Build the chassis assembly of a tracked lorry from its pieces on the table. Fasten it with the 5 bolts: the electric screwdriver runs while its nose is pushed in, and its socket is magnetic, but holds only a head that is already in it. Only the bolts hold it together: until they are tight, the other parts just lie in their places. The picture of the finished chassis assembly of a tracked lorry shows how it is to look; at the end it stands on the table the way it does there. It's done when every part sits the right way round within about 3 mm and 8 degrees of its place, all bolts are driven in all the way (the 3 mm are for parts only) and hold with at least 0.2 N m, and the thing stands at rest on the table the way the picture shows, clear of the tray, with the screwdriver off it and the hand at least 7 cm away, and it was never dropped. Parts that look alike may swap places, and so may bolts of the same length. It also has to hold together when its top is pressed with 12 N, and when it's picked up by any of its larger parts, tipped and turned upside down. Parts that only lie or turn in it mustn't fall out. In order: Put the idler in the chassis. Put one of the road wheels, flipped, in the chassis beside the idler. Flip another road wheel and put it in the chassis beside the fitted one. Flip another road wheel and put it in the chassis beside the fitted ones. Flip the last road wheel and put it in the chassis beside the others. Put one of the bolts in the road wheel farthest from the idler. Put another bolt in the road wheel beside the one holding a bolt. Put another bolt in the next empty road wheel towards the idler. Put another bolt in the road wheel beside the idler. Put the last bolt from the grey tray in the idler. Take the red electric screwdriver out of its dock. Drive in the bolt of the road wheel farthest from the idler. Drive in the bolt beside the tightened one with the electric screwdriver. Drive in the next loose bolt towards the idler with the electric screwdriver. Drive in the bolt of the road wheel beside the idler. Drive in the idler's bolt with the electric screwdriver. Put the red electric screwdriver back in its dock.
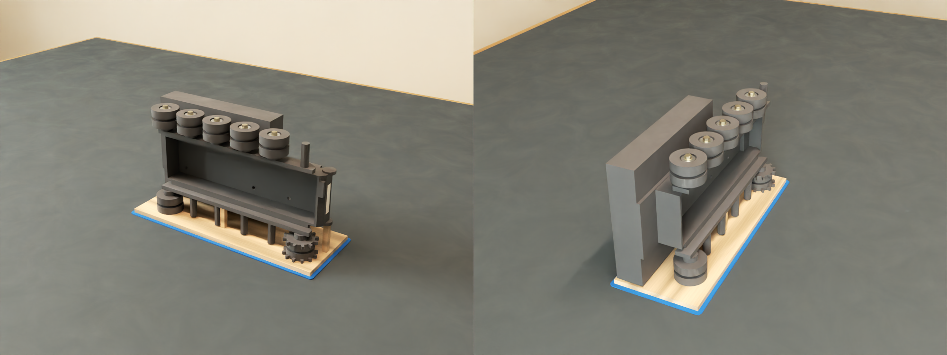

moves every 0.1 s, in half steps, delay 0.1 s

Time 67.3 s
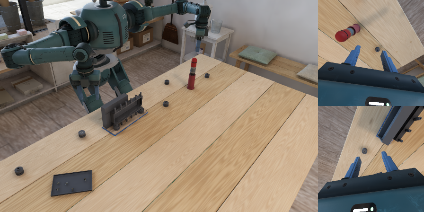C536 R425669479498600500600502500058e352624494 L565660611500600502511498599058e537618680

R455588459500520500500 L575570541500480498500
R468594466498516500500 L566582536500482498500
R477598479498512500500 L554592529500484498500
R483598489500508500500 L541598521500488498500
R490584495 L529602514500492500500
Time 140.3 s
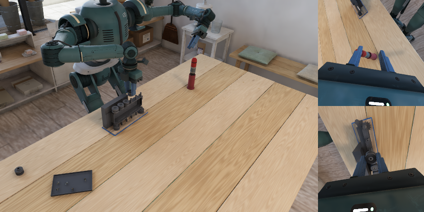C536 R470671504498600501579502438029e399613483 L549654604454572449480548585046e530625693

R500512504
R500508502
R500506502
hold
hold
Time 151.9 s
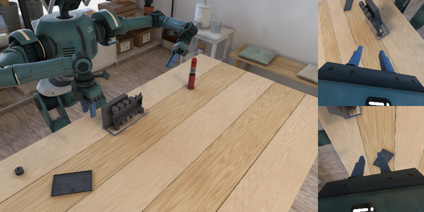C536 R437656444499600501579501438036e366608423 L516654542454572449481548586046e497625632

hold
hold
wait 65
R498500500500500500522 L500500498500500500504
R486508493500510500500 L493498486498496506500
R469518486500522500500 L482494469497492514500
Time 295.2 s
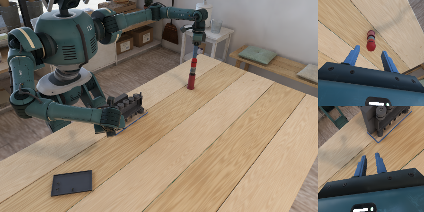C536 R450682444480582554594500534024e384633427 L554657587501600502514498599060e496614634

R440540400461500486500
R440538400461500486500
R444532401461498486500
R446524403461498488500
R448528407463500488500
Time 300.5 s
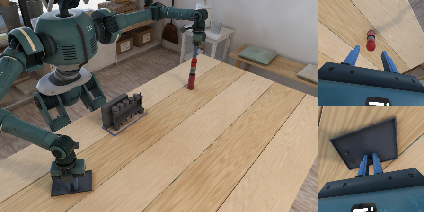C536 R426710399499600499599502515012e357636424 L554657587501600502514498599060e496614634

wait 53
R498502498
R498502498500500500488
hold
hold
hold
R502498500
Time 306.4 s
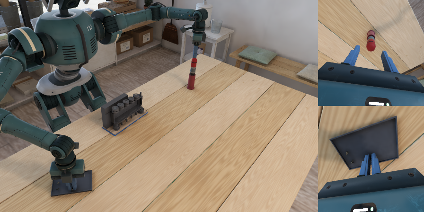C536 R426710399499600499599502515006e356636424 L554657587501600502514498599060e496614634

R502482502
R502460504
R507434510502500500500
R511416515506498502500
R510408527510498505500
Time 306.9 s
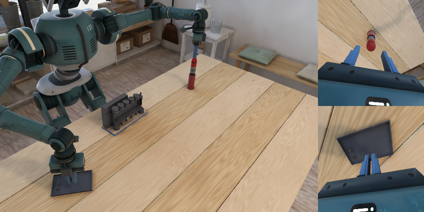C536 R427700401499600500599501516006e355634423 L554656587501600502514498599060e496614634

R511410541516498507500
R518420561522498507500
R527430577527496508500
R532444592531494510500
R534458600535494510500
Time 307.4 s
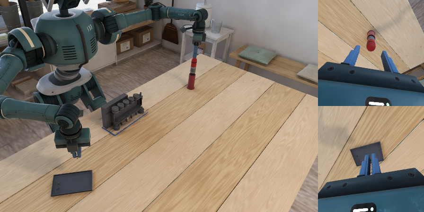C536 R433678418491597521598505520006e362627422 L554656587501600502514498599060e496614634

R536472602537496512500
R540482602537496512500
R542488602537496510500e559512510
R544488599537496510500
R542486598537496510500
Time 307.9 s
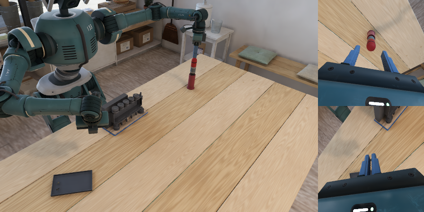C536 R443673445481584550596507525006e378630424 L554656587501600502514498599060e496613634

R540484598539496508500
R538482600539496508500
R536482604537496508500
R538484604537498508500
R540484602537498508500
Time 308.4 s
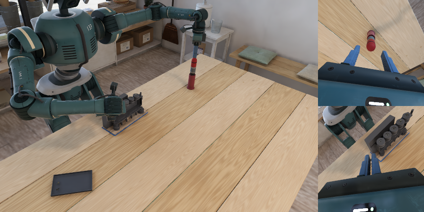C536 R453668472472561574595505531006e392638431 L554657587501600502514498599060e496614634

R544484597539498508500
R546484595539498508500e557530543
R542494596537498508500
R535506586530500506500
R522524557520500503500
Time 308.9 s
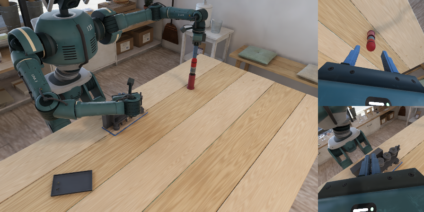C536 R464667497467532589594501534006e406647443 L554657587501600502514498599060e496614634

R511536523510500501500
R504534504
R504520500
R502512500
R500508500
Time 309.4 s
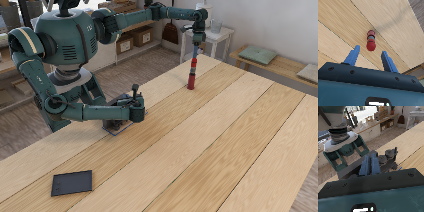C536 R466673500467528590594500534006e408651447 L554656587501600502514498599060e496614634

R500506498
R500504498
hold
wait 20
R500504502
R500508502
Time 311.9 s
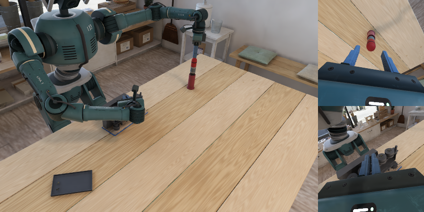C536 R466674500467528590594500534006e408651447 L554657587501600502514498599060e496614634

R500508502
R500506500
R500506500
hold
R500502500
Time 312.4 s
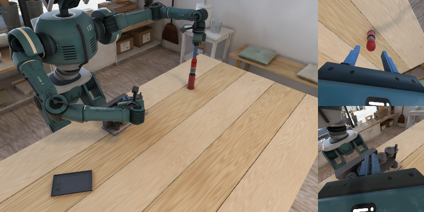C536 R466676500467528590594500534006e408652447 L554656587501600502514498599060e496614634

R500504502
hold
R500502502
R498502500
hold
R500502500
hold
R502504500
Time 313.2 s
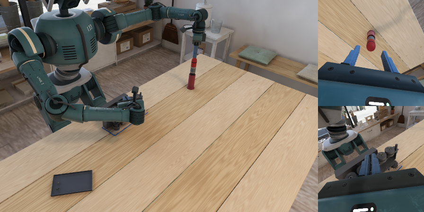C536 R466676500467528590594500534006e408652447 L554656587501600502514498599060e496614634

hold
R500506500
hold
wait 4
Re495532516
hold
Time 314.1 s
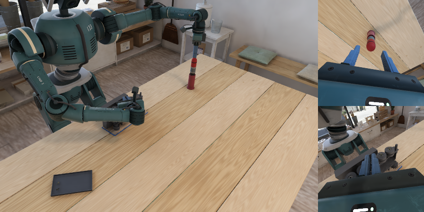C536 R466676500467528590594500535006e408654449 L554657587501600502514498599060e496614634

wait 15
R500504500
R500500500
hold
hold
hold
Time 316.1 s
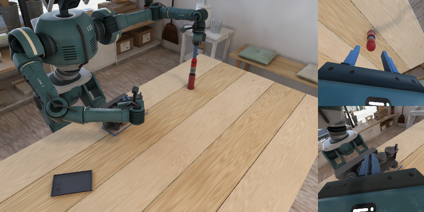C536 R466676500467528590594500534006e407656449 L554656587501600502514498599060e496614634

R502502500
hold
R500504502
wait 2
R498502500
R500502498
hold
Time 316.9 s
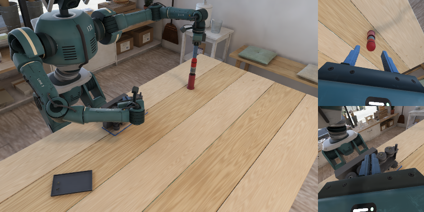C536 R466676500467528590594500534006e407656449 L554657587501600502514498599060e496614634

R502502500
hold
R502504500
R502506500
R500506502
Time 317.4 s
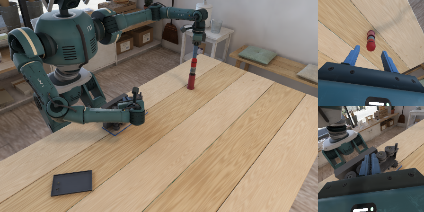C536 R466677500467528590594500535006e408656450 L554656587501600502514498599060e496614634

R500506502
hold
hold
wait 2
Re497518512
hold
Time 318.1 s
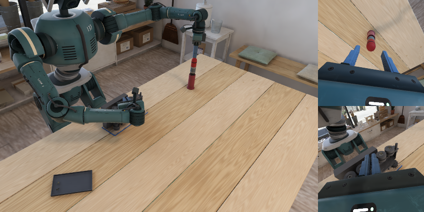C536 R466677500467527590594500535006e408657451 L554656587501600502514498599060e496614634

hold
hold
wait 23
R500506500498500500515
R500506500498500500506
hold
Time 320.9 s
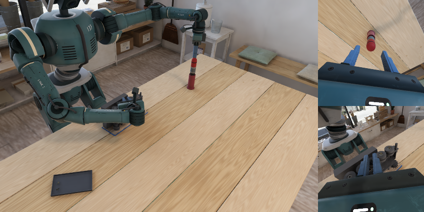C536 R466677500467527590594500534016e407658451 L554656587501600502514498599060e496614634

hold
R500502498
R503488490
R504472474496502500500
R491464446484504505500e488460461
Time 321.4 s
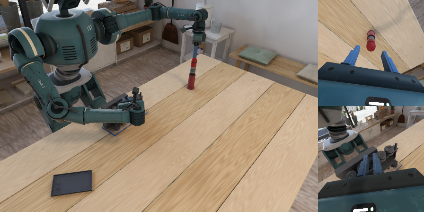C536 R466674498467528590594501534012e408657450 L554657587500600502514498599060e496614634

R471472422473506510512
R454492407461510512500e448452433
R444508405455514513500e434446430
R438512404453516513500e426440432
R436510404453518513500
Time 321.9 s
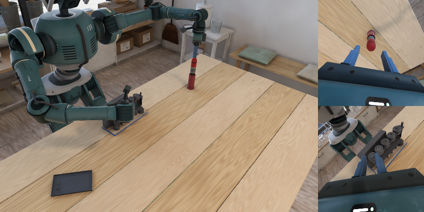C536 R456672477471552580596518522024e398646437 L554656587501600502514498599060e496614634

R436510406453520511500
R438508406452520509500
R436508404454522509500
R436508402454524507500
R438510400454526505500
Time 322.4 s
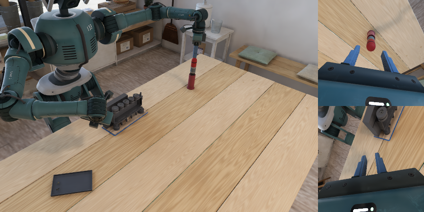C536 R437674448480582554595530489024e372633424 L554657587500600502514498599060e496614634

R442510399456528503500
R442512401456530501500
R442514401458530499500
R442526403460530496500
R446540407462528494500
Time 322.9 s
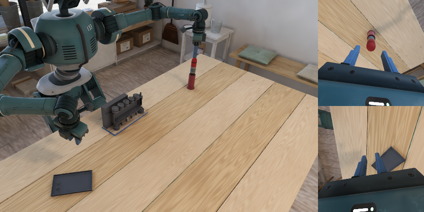C536 R423677425490596526588521457024e356628422 L554656587501600502514498599060e496614634

R453560417466526494500
R462574430472520494500
R473590450482514495500
R480594467488510497500
R489582485
